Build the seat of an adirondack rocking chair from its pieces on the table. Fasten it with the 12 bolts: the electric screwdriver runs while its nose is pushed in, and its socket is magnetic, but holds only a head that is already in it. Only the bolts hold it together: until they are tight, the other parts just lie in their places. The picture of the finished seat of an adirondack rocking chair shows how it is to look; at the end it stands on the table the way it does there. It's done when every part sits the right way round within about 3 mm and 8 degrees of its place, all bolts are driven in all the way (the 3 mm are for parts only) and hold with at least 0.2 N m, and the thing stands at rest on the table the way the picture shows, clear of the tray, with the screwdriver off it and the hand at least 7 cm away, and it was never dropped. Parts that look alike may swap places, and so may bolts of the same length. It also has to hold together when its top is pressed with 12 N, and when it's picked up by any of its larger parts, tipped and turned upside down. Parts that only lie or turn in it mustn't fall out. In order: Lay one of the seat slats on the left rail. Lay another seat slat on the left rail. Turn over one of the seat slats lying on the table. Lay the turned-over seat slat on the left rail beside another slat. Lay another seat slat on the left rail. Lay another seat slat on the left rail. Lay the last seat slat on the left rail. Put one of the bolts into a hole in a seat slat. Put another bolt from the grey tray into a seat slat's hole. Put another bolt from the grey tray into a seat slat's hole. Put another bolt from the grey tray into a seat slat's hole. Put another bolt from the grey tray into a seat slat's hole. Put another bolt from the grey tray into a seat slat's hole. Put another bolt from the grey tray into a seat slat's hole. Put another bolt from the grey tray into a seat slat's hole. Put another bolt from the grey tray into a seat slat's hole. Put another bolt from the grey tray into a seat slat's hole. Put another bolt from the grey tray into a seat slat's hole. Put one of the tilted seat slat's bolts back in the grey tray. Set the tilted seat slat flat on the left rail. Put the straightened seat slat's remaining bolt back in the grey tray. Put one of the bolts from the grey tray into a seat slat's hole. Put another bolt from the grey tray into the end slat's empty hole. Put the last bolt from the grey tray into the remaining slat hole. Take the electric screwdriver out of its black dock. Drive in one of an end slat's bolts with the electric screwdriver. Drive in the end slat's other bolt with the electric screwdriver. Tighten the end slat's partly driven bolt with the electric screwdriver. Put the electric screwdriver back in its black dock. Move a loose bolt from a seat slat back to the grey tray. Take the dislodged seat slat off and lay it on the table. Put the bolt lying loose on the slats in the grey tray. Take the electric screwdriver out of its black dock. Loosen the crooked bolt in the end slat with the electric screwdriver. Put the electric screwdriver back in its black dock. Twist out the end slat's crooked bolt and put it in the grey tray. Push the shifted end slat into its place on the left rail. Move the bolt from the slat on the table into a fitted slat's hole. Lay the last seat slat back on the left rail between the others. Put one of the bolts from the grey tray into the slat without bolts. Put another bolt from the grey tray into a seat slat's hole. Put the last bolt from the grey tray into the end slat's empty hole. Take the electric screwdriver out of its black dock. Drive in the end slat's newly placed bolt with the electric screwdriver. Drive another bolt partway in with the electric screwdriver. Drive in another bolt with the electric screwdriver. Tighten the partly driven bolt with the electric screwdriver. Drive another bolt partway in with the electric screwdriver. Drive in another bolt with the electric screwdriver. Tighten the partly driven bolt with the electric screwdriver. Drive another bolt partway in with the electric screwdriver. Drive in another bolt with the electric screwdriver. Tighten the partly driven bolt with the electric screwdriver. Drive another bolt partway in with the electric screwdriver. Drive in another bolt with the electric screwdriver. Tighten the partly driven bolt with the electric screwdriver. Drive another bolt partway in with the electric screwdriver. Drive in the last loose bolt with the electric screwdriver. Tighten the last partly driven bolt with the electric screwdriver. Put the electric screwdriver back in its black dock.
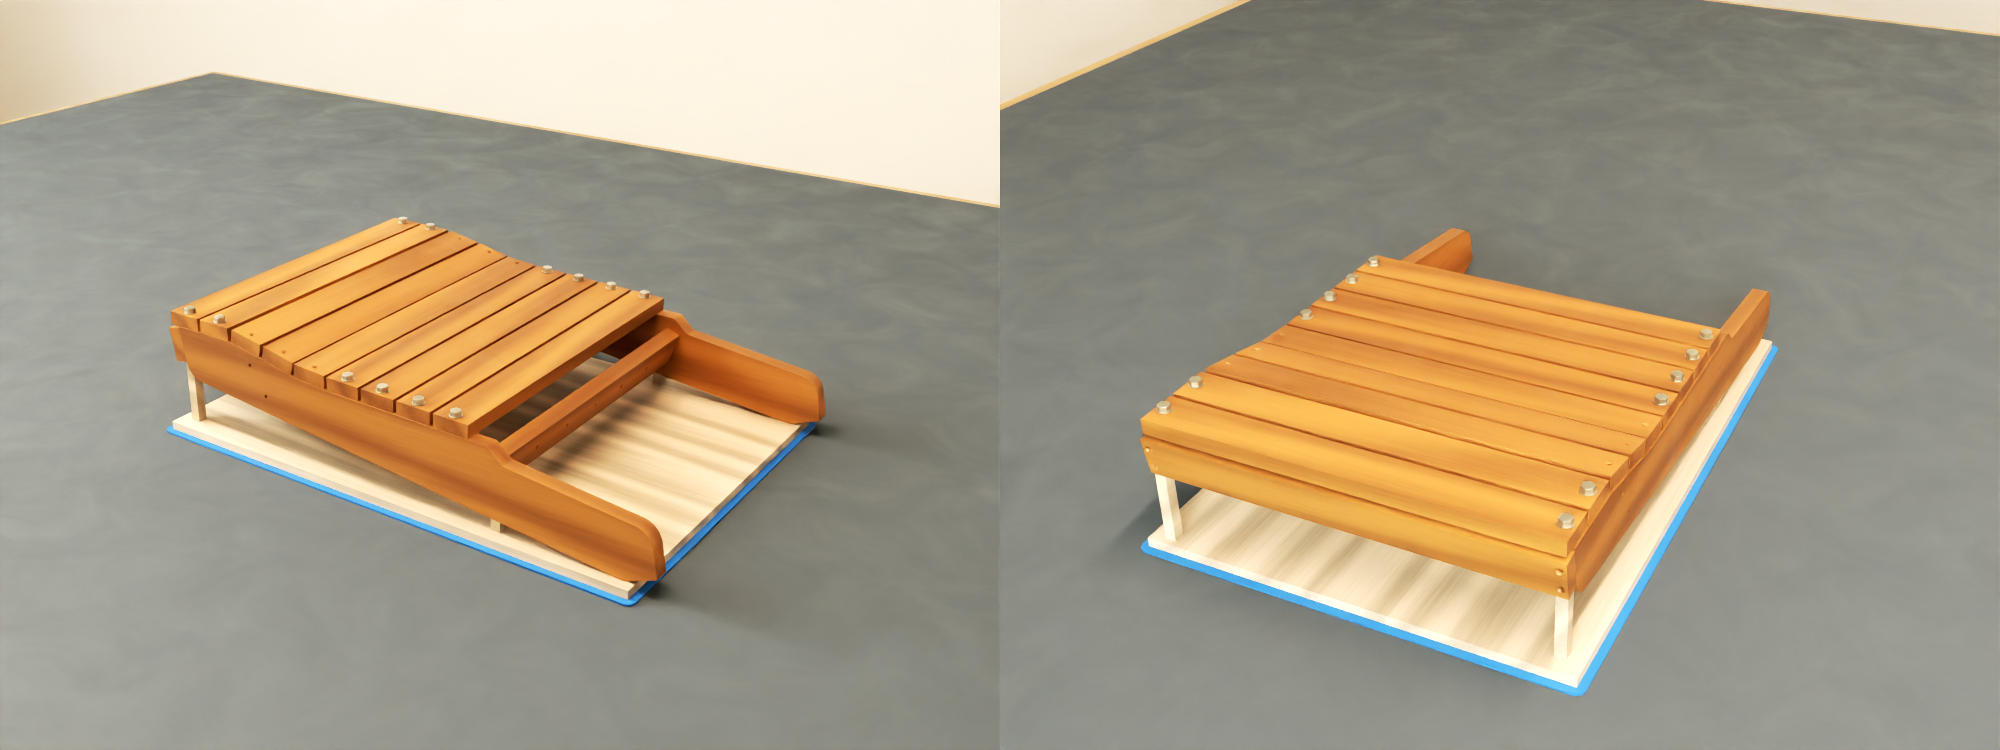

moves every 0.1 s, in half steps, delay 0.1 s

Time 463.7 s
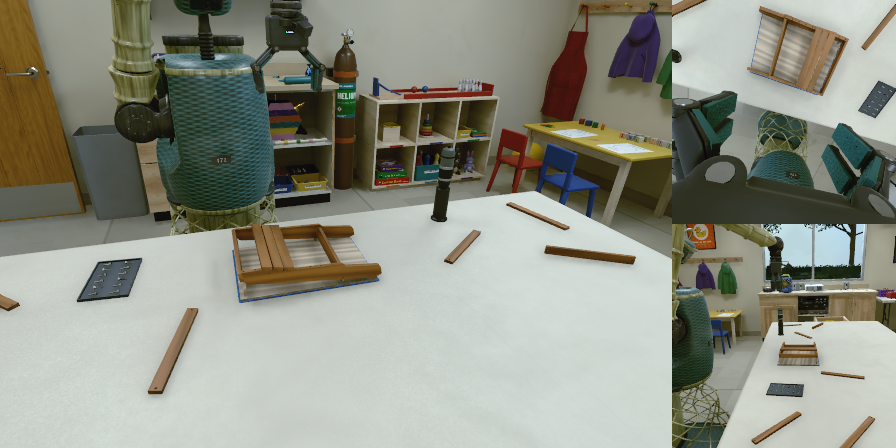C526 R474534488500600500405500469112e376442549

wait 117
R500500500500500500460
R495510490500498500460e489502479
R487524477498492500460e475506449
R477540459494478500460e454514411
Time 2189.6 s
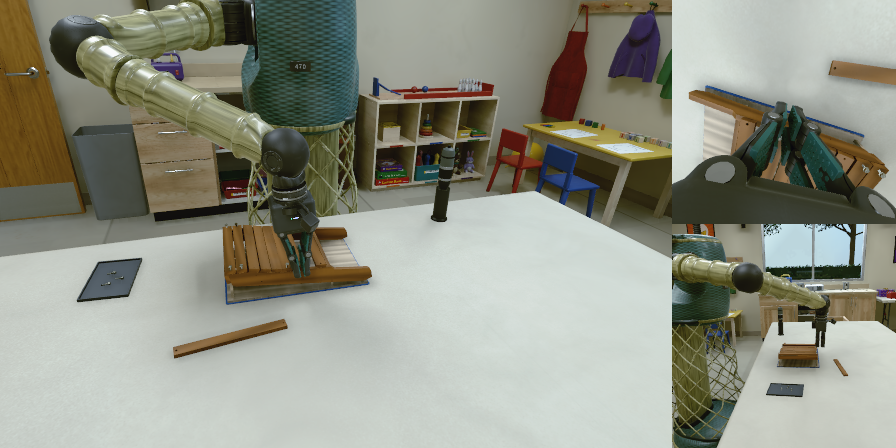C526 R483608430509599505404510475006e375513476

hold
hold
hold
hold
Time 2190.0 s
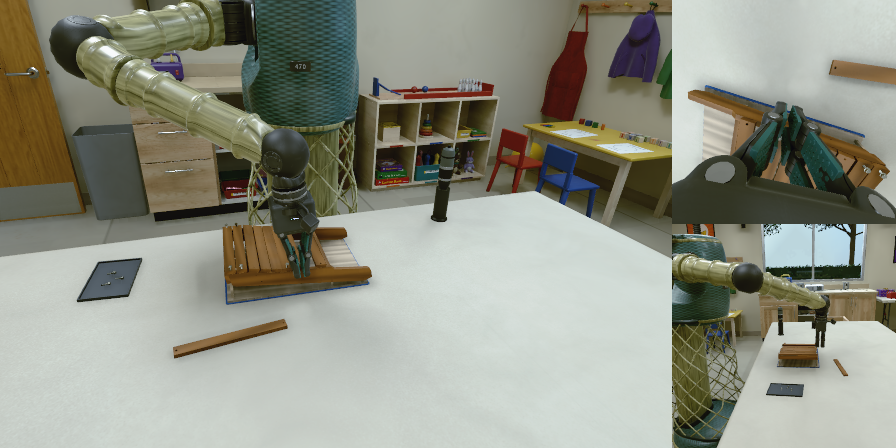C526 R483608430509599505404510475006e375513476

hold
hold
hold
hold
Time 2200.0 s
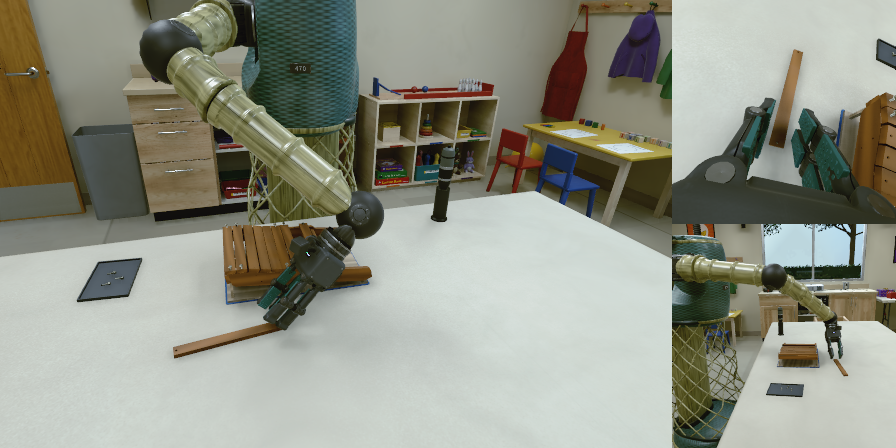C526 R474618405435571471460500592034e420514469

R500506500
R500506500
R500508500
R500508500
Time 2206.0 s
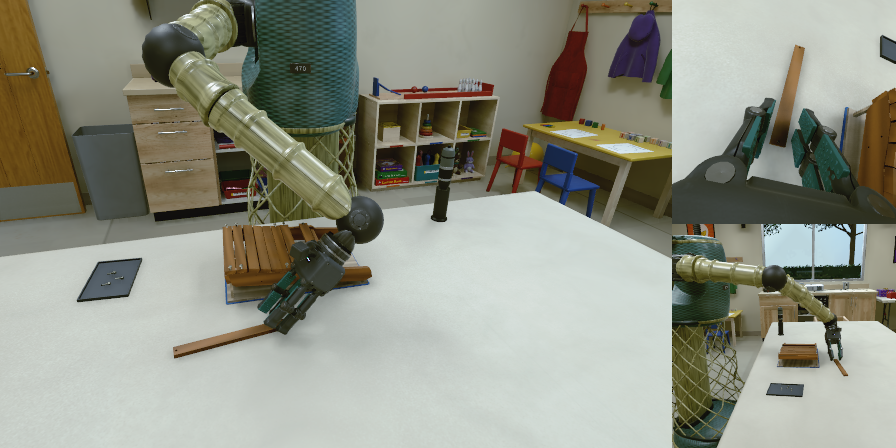C526 R474620406435571471460500592034e421516470

hold
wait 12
R500500500500500500480
hold
hold
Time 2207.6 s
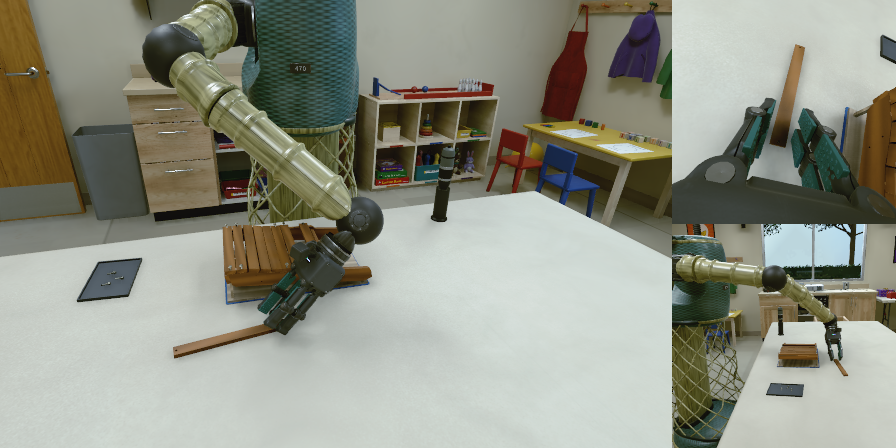C526 R474620406435571471460500592025e421516470

hold
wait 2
R500500502500500500490
hold
hold
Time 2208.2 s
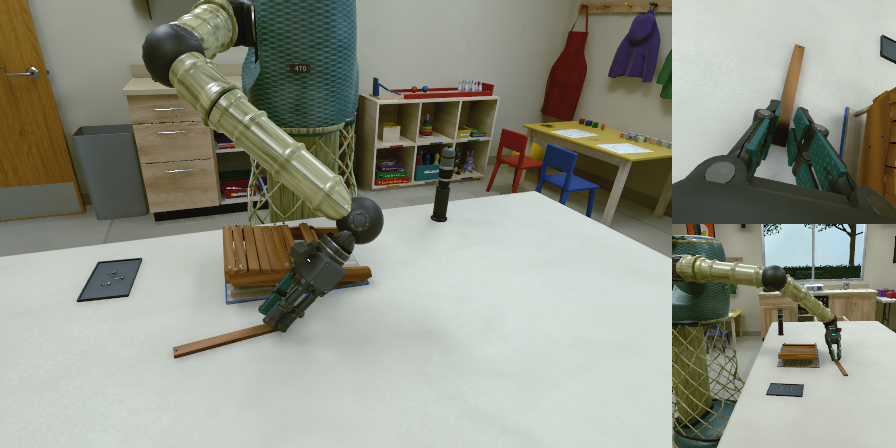C526 R474620406435571471460500592020e421516470

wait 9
R500496500
R500490500
R500482498
R502476500
R502470502
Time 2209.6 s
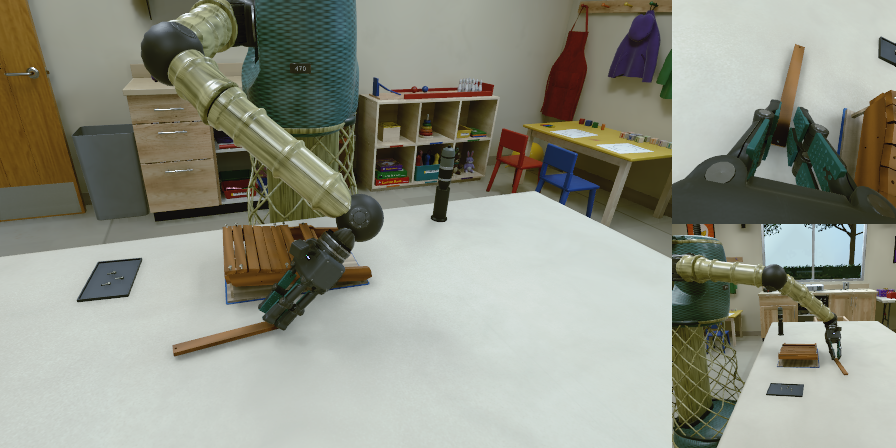C526 R474618405435571471460500592020e421514469

R500470502
R498480500
hold
hold
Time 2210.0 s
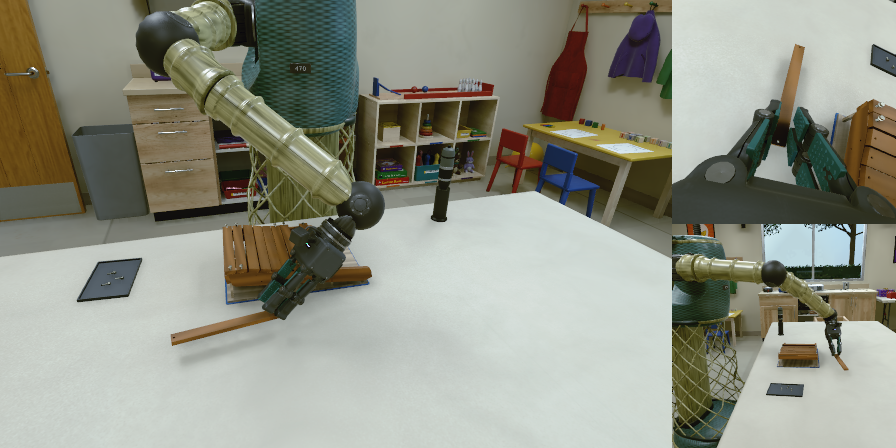C526 R474613406436571471460501591020e419510469

R502500500
hold
hold
hold
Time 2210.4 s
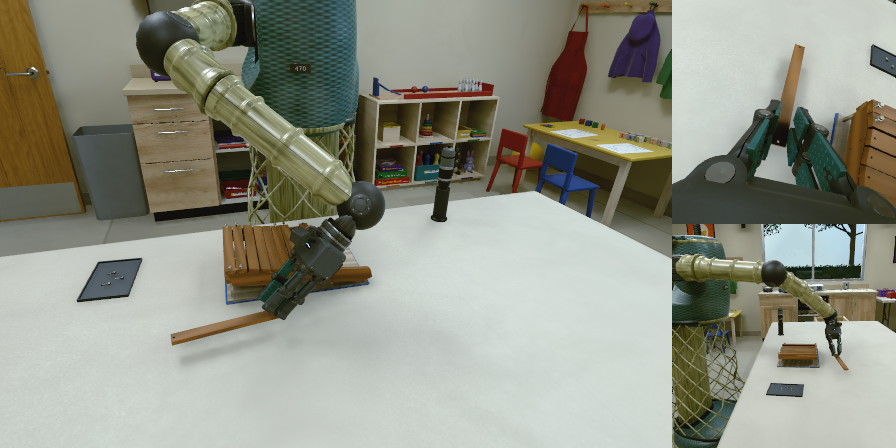C526 R474613406435571471460500592020e420511469

hold
hold
hold
R500500500
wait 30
R500496500
R500488500
R500478502500500498500
R500468502
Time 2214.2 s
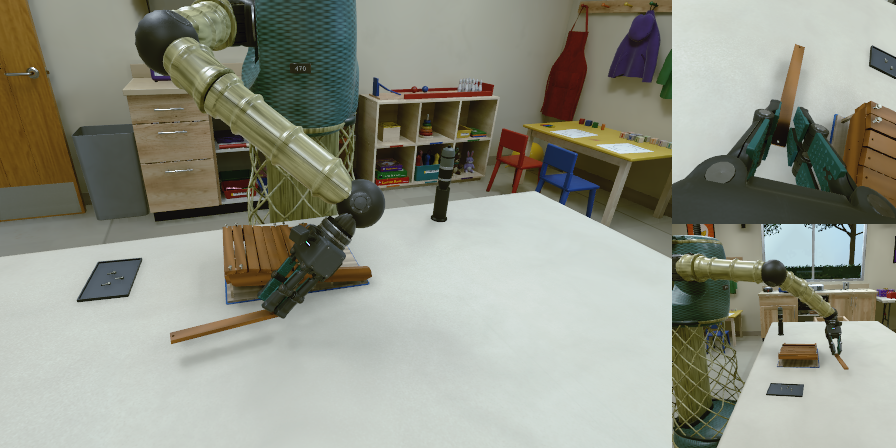C526 R474611405436571471460501592020e419510469

R502456500502502494500
R504444500503502490500
R506436504505502488500
R509432509505502486500
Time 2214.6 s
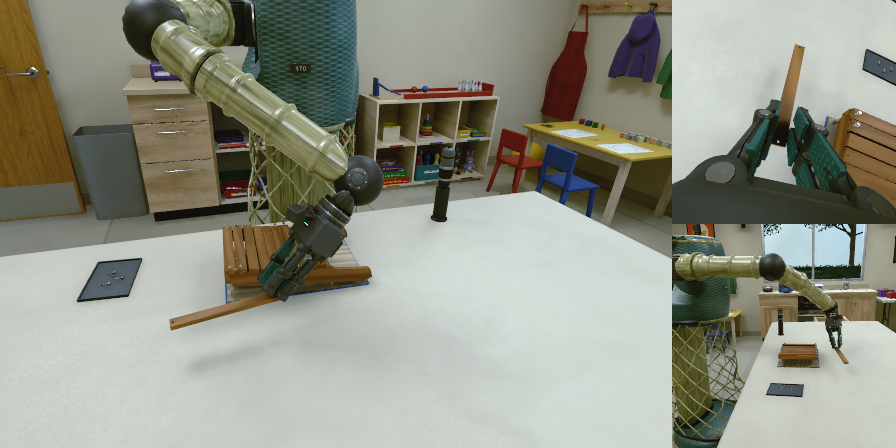C526 R475601406440575473460501592020e415504469

R519432515507502484500e466468502
R525436520507502484500
R532444526507504484500
R536448530507504482500
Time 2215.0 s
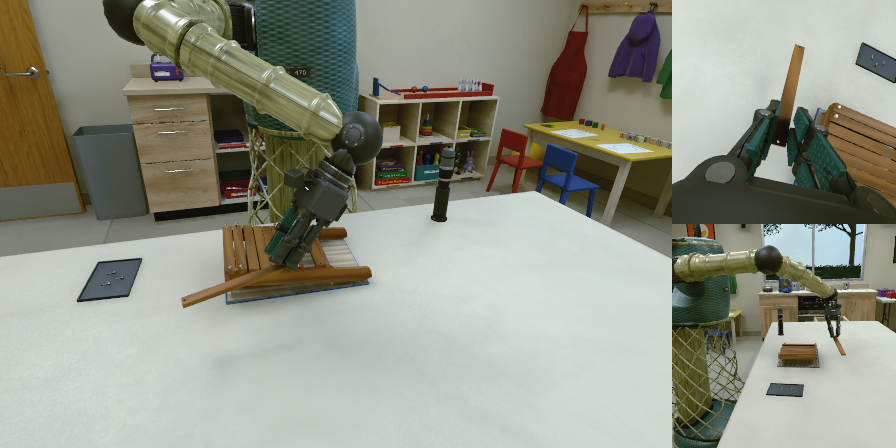C526 R479587409449583477462502592020e408496469

R540460536509504479500
R538464536509504479500
R538466536509504477500
R538468538509502477500
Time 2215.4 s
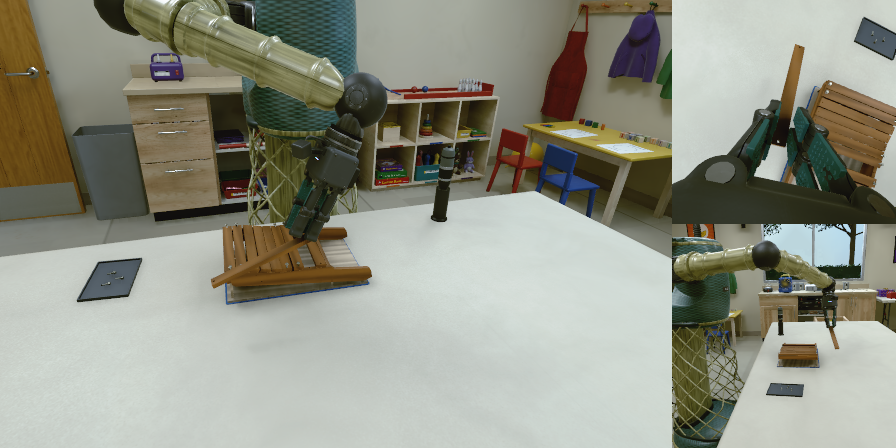C526 R488578417461591483465503594020e403492470

R539468540509502477500
R538468538509504477500e474508502
R536470538508504475500
R534472538508504475500
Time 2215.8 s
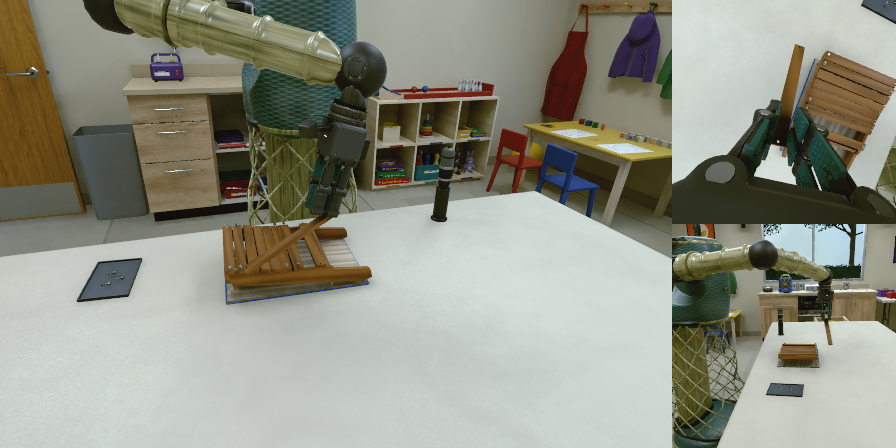C526 R495572424475596488467503594020e398492470

R532476538509504477500
R532474536509504477500
R530476536509502477500
R528476536509502477500
